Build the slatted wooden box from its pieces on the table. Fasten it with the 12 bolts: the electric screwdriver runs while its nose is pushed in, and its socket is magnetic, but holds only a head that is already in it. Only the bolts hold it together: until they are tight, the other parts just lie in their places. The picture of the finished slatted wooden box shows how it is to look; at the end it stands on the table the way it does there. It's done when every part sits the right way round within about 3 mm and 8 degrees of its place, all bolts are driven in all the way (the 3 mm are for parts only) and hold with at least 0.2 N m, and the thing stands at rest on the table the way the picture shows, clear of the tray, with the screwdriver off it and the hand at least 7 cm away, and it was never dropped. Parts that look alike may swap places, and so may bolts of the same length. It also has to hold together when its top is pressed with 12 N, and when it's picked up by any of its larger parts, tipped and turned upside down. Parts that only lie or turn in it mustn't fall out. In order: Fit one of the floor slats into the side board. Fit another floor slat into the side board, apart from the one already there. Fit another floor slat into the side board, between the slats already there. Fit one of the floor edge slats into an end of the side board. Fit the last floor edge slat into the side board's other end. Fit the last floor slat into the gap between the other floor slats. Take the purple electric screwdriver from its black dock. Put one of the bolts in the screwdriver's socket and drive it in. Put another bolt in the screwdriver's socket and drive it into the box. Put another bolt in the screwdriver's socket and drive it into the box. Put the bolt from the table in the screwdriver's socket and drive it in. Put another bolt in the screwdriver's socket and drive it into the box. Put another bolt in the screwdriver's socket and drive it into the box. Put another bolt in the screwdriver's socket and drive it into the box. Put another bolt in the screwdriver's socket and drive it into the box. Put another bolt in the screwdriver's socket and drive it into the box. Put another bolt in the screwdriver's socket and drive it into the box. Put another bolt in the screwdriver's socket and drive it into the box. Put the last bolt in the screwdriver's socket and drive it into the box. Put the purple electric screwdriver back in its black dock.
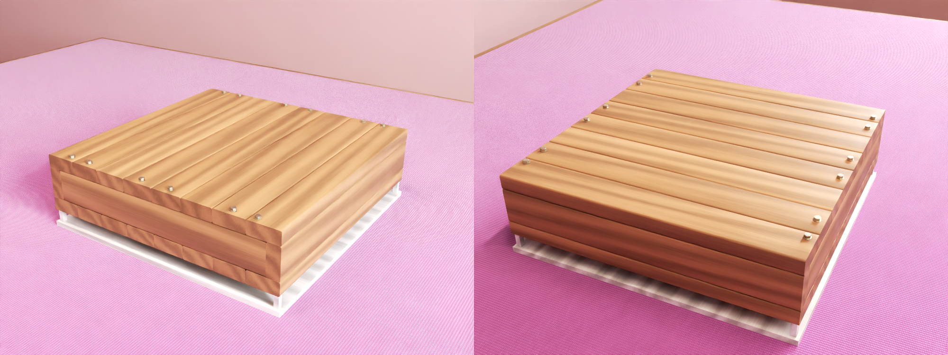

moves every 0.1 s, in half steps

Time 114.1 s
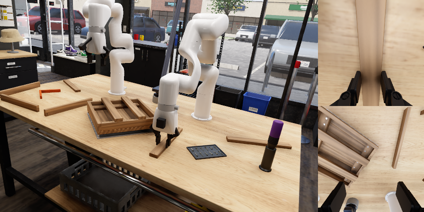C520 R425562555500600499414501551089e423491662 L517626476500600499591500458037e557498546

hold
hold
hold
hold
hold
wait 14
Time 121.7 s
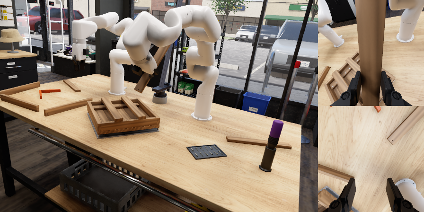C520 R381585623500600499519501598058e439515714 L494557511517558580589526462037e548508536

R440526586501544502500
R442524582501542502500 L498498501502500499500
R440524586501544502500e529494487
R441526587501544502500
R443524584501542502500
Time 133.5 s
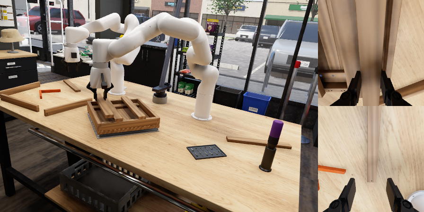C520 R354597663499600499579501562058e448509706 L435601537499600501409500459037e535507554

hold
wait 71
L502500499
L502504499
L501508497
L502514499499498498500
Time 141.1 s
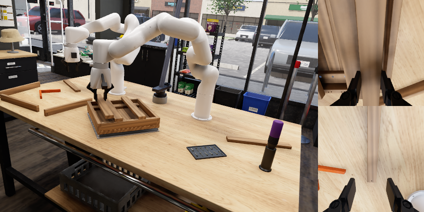C520 R354597663499600499579501562058e448509706 L435602537499600501409500459037e535507554

L502518499
L501516502
L503510501
L503506501
L503504501
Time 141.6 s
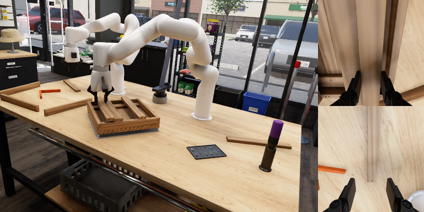C520 R354597663499600499579501562058e448509706 L435605537500600501409500458037e534507554

L503502501503500501500
L503502501504500502500
L503502501504500502500
L501502502503500501500
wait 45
L501502502
hold
L502502503
hold
hold
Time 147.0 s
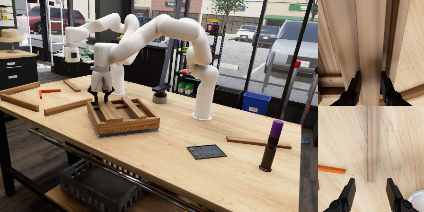C520 R354597663499600499579501562058e448509706 L435605537498600503409500458037e535507553

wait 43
L502502503502500499514
L502502503502500499507
hold
hold
hold
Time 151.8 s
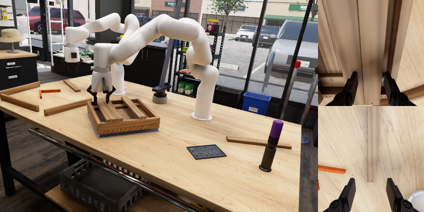C520 R354597663499600499579501562058e448509706 L436606538499600504409500458046e535507553

hold
hold
hold
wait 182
R500502500500500500503
R502512499
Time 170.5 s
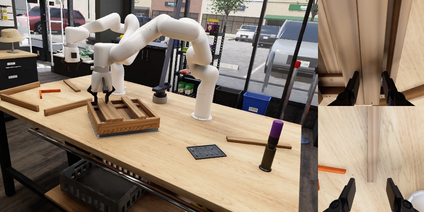C520 R354597663499600499579501562058e448509706 L436606537499600504409500458044e535507553

R504528500500502500496
R507550500
R506564499501502502491
R508574498501502502500e469486491
R505576497
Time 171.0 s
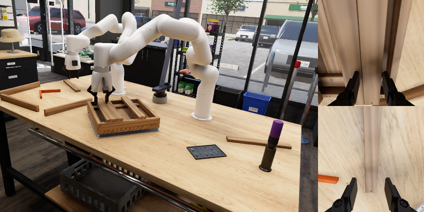C520 R355612663500600500580500560052e443506704 L436606537499600504409500458044e535507553

R503568501498502501500
R502558499
R503546501
R503532498
R500518500
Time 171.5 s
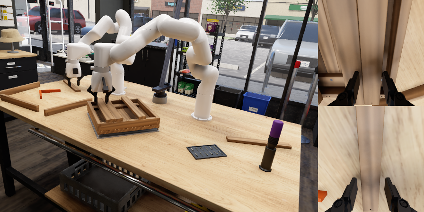C520 R356625663499600499580501560052e433503700 L436606537499600504409500458044e535507553

R500510500
hold
hold
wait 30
R500500500500500500493
R500502500
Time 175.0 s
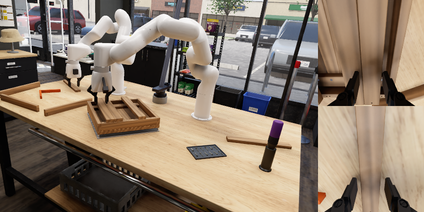C520 R356625663499600499580501560051e432503700 L436606537499600504409500458044e535507553

R499502498
hold
hold
R498502501500500500460
R500502500500500500460
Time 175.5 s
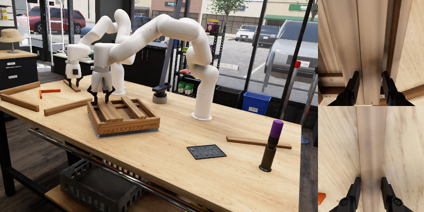C520 R355626663499600499580501560040e431503700 L436606537499600504409500458044e535507553

R500500500500500500460
hold
hold
hold
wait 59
R500496500 L500496500
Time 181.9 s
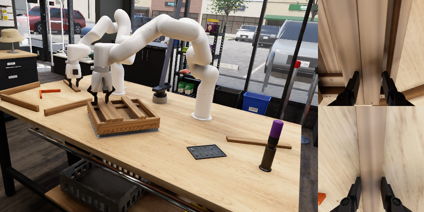C520 R355626663499600499580501560037e431503699 L436606537499600504409500458044e535507553

R499488498 L499492498
R497478499 L500480500
R498466501 L504468500500498500505
R496456498502504499500 L517458497500496500500
R492444491503508498500 L534454491500494500510
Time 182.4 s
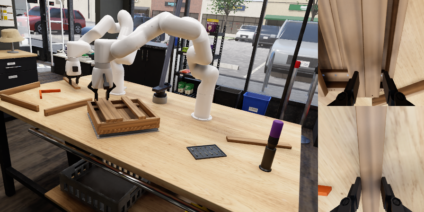C520 R355619663499600499581501559037e437504701 L437600537499600503410500457049e537505554

R488440477506514494500 L554458488500492500500
R486438466509522492500 L565462488500488500503
R487436445513532490500 L583468487502486499500
R488438430514540489500 L597480486501484497500
R494442417518544487500 L604490486501482497500
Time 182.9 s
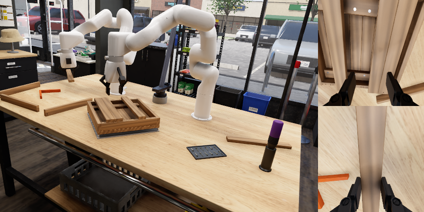C520 R352604652506600507592492538037e434499695 L456591534498600503415500447058e553495562

R499444409521546488500 L606492485499482498500
R510448409522546489500 L605494480499484498500
R519444409523548491500 L608494481499484498500
R528446408524548490500 L610494477502482499500
R530450411525548492500 L607498479502482499500
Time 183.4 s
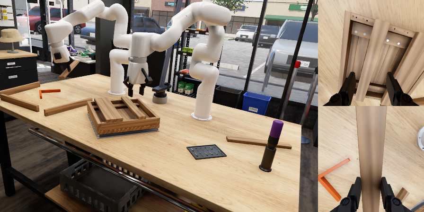C520 R355589628521596519598480493037e425492672 L484589529498600503424500435058e572490576

R536452413528546492500 L605502480501482497500
R543448408529546494500 L607504484499482498500
R547450408532544495500 L606504482499484498500
R544454415533544496500 L603504482501484497500
R548456417533542496500 L602504483501484497500
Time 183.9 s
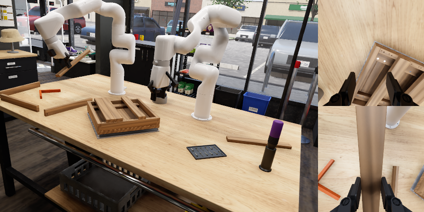C520 R366577605536588531585483450037e424492648 L511590524499600502435501424058e587492589

R552458419534542498500e506520405 L603506484499482498500
R554458423535542500500 L603508484499484498500
R556458424538540500500 L606508482499484498500
R563458422539540502500 L611508482501482497500
R569464425540538501500 L608508481501482497500
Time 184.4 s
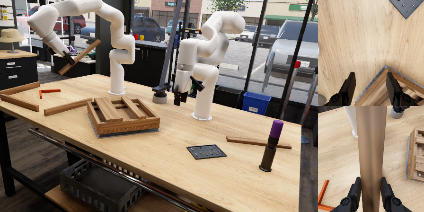C520 R379567587547578541563502422037e426498626 L536591521499600502446501416058e597499604

R573468435539536502500 L602508480499484498500
R579470438542536503500 L603508477499482498500
R580470447543534505500e511534449 L601506474499482498500
R579472457541530506500 L601506474501484497500
R571476466535524504500 L600508476501484497500
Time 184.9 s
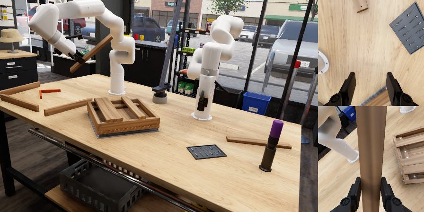C520 R401559570559563551533538414037e428506613 L565594514499600502461501408058e595503612

R560480475530520503500 L603512482498482497500
R543486486520516502500 L603512484498482497500
R528490492513510502500 L602508487499484498500
R512494497507506500500 L605502483499482498500
L605502481498482497500e475478466
